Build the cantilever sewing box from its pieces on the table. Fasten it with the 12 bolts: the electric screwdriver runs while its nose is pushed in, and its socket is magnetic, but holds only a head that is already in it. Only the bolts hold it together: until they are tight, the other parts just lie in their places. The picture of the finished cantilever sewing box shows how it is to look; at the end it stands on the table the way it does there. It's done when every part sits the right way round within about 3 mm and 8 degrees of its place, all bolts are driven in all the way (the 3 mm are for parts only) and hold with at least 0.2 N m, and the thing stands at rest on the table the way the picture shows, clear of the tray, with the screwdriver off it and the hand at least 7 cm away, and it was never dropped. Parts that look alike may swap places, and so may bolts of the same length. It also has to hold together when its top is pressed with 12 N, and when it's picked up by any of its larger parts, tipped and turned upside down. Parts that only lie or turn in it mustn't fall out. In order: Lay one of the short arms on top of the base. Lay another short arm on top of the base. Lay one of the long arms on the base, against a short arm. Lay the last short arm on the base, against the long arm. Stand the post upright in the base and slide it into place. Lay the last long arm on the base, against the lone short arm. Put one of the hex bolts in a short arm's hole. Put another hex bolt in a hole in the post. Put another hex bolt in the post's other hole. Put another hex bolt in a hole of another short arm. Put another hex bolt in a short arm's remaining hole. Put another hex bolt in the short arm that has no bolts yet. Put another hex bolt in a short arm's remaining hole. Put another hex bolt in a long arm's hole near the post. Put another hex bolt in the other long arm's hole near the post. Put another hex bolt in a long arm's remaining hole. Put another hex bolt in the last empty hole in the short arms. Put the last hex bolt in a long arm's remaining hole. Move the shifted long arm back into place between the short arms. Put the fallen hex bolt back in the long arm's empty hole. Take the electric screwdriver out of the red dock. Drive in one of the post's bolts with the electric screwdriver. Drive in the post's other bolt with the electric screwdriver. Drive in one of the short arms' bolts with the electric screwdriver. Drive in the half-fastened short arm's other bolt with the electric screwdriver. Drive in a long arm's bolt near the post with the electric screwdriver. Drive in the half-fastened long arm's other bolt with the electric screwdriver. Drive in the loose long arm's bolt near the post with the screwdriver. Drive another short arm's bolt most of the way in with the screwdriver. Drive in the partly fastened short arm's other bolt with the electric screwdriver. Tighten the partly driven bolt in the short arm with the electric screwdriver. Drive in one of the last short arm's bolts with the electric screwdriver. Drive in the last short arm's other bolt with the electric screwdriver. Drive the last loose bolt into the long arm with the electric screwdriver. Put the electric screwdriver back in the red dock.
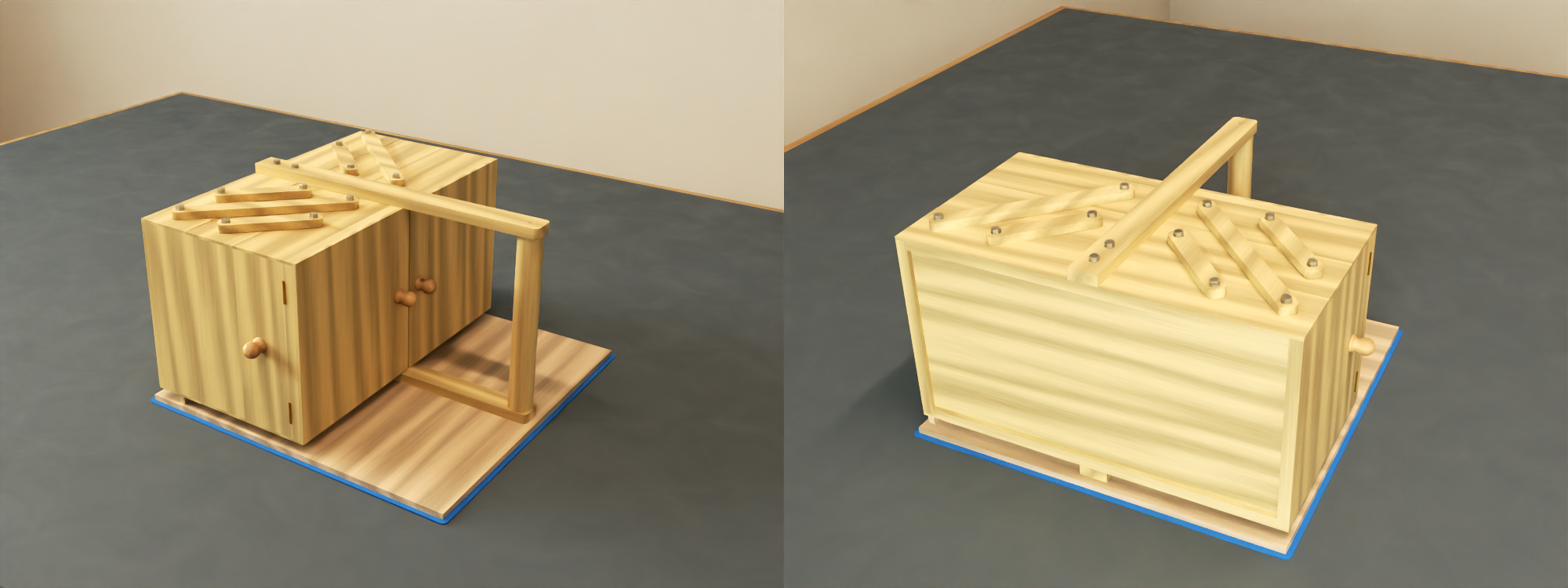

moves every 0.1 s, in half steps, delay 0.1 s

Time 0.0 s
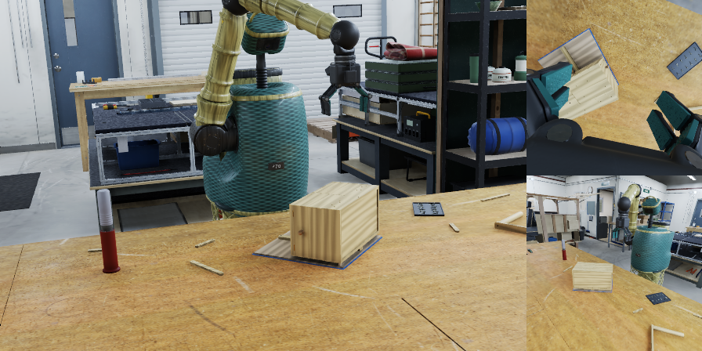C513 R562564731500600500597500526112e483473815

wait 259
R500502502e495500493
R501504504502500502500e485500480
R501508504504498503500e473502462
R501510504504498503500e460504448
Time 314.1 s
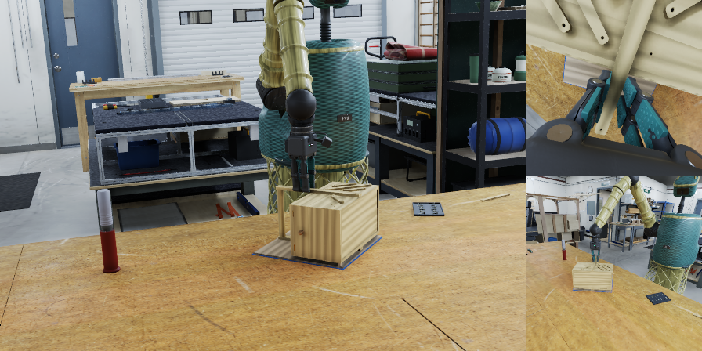C513 R526610698500600501448501415020e520458772

R498500502
R498502498
R498502498502498498500
hold
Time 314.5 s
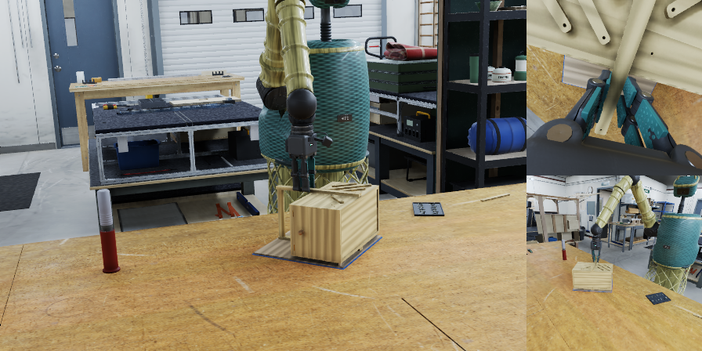C513 R526610699500600500448500415020e521458773

hold
hold
hold
hold
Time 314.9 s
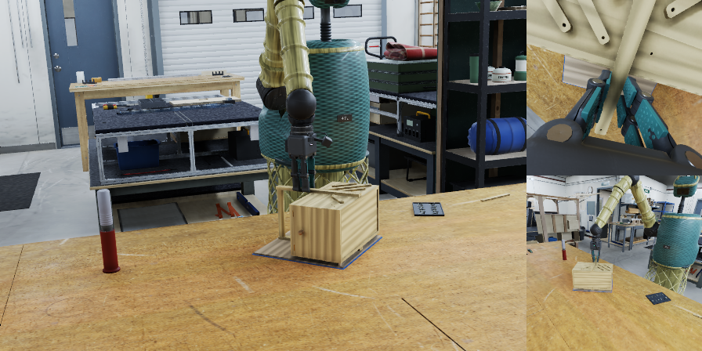C513 R526610699500600501448501414020e520458773

Re642514513
hold
hold
R502502498499500504500
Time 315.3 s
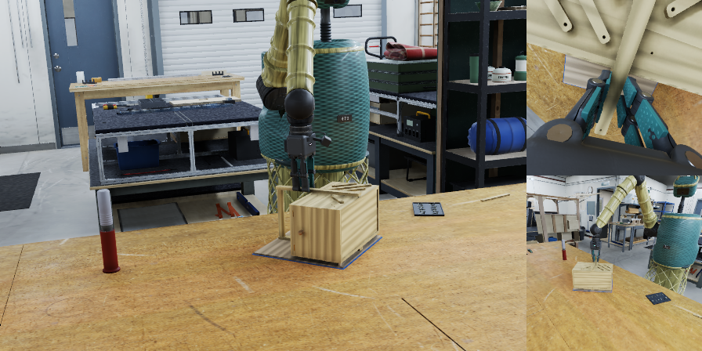C513 R526610699501600501448501414020e534459774

hold
hold
hold
hold
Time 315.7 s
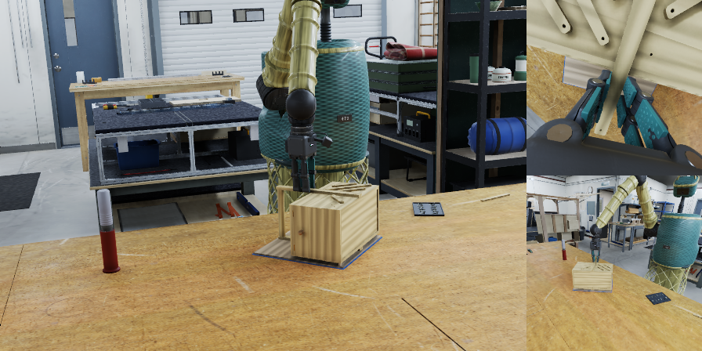C513 R527610698500600501448501415020e538460774

hold
hold
hold
R500500502
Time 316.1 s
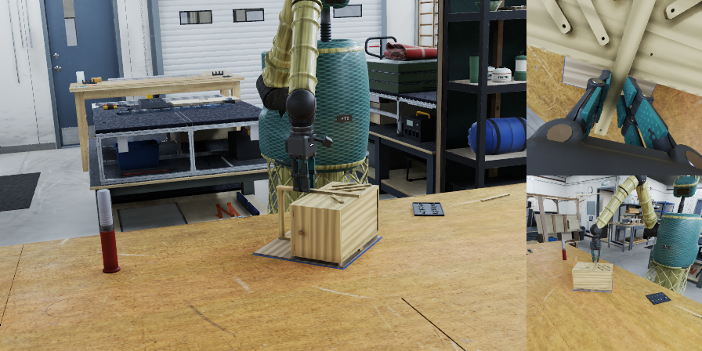C513 R527610698500600501448501415020e538460774

R500500502500500500515
R500500502500500500507
hold
hold
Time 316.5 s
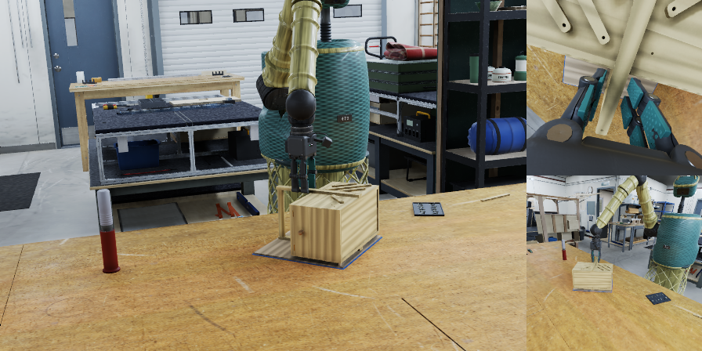C513 R526610699500600501448501415026e538460774

R502496500
R500486500
R498472500500500500513
R498450500
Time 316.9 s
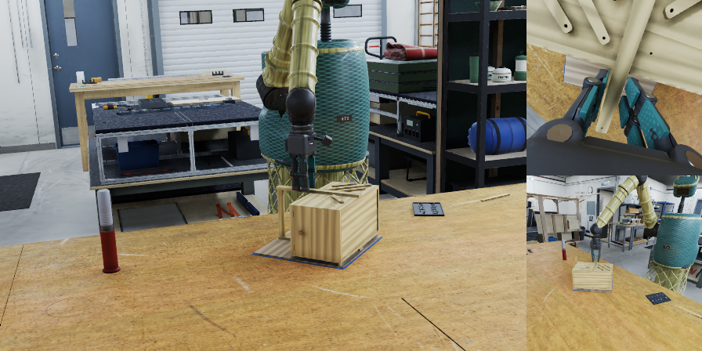C513 R526608699500600501448501415027e538459775

R500436500
R502442500
R502460500
R500482498
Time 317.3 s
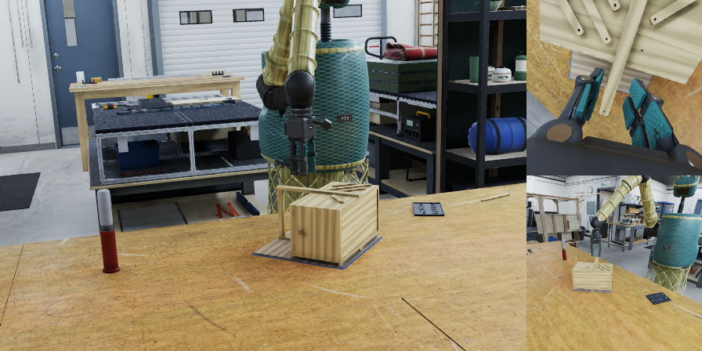C513 R526596699500600500448500415040e539454781

hold
R500500500
hold
hold
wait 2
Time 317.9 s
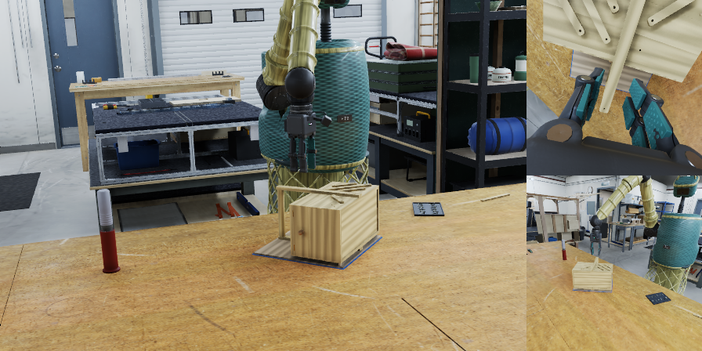C513 R526595698500600501448501415040e539453783

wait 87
R502498502
R502492502
R506488501e497492508
R512484500500498500500
R524484499500496500500
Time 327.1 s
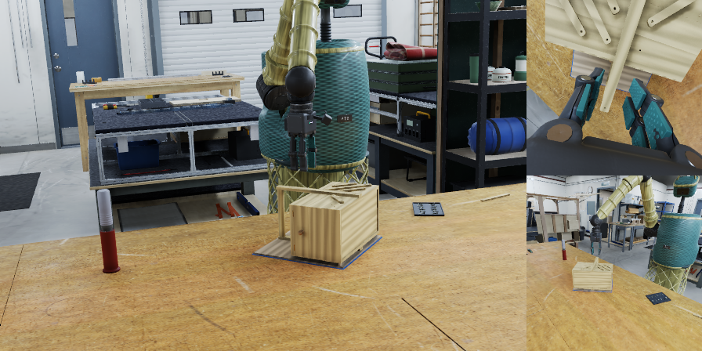C513 R527594698500600501448501415040e539452784

R540486501500494500500
R558492502500492500500
R577504498500488500500
R591516496500486500500
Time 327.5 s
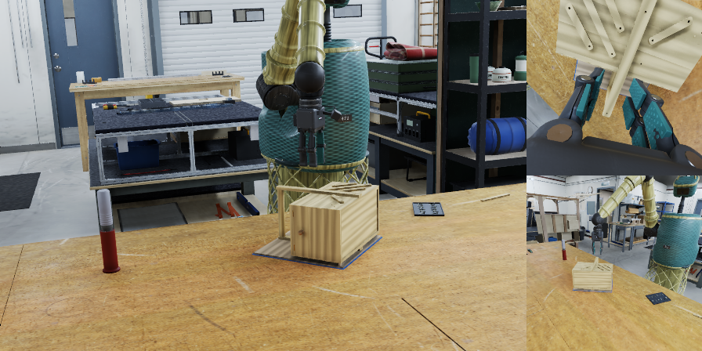C513 R535591699500600501452501413040e543452786

R599522497500486500500
R603522501500486500500
R602518505498486500500e544516502
R602518509498486500500
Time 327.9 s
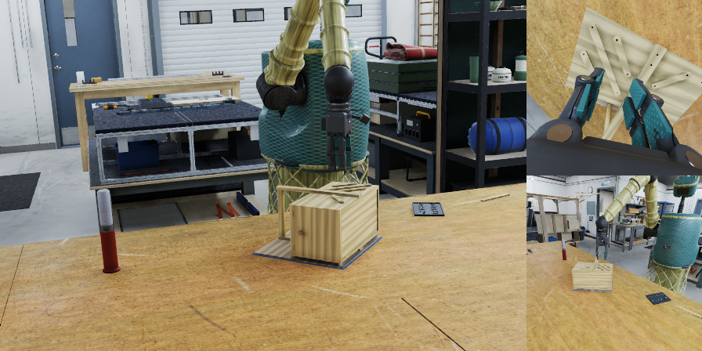C513 R555595698500600501461501408040e554456786

R601520513500484498500
R603522518500484498500
R600522521500484500500e533516506
R597522527500484500500e516512498
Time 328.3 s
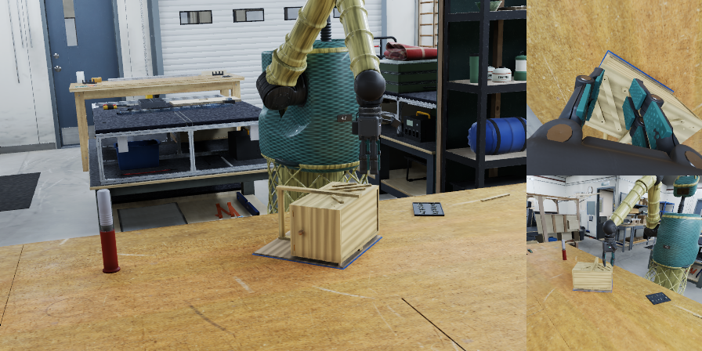C513 R577600700500600500472500404040e565460787

R593520528500484498500e511510495
R593522530500486498500e511510493
R596526535500486498500e515514492
R598528537500484498500e515516492
